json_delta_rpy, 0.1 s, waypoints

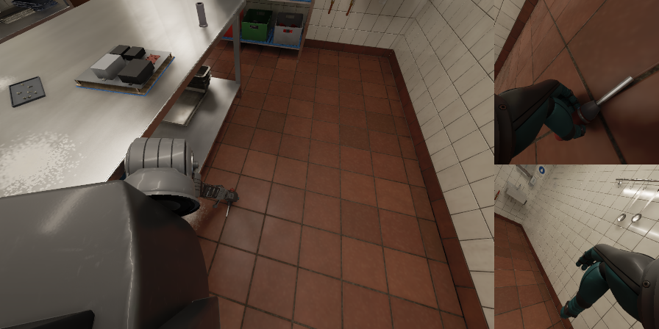R 569 -240 782, 47 17 -87, 82 29 50, 87, tips 15 -4 125, 21 98 125, 3 97 125, -13 98 122. L 120 457 25, -17 32 -93, -94 24 25, 30, tips 15 -25 124, 24 -70 125, 6 -71 125, -10 -43 56. Base. Head 80 60. Camera 172 67 1153, 9 49 -87, 98 -17 0

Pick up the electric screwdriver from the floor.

{"right": {"position": {"x": -0.2, "y": -1.3, "z": 1.3}, "rotation": {"roll": -0.1, "pitch": 0.0, "yaw": 0.0}, "thumb": {"thumb_x": 0.1, "thumb_y": -0.5, "thumb_z": -0.2}, "middle": {"middle_x": 0.0, "middle_y": 0.1, "middle_z": 0.0}, "ring": {"ring_x": 0.0, "ring_y": -0.3, "ring_z": -0.1}}, "left": {"position": {"x": 6.1, "y": -29.6, "z": -0.6}, "rotation": {"roll": -0.4, "pitch": -0.2, "yaw": 0.4}, "grip": 0.17, "thumb": {"thumb_x": 1.5, "thumb_y": -11.7, "thumb_z": -2.6}, "index": {"index_x": -0.7, "index_y": 4.4, "index_z": -1.1}, "middle": {"middle_x": -0.1, "middle_y": 4.5, "middle_z": -1.4}, "ring": {"ring_x": 0.0, "ring_y": 0.7, "ring_z": 0.5}}, "base": {"forward": 0.3, "left": 0.0, "turn_left": 0.0}, "head": {"pan": -0.2, "tilt": 0.0}}
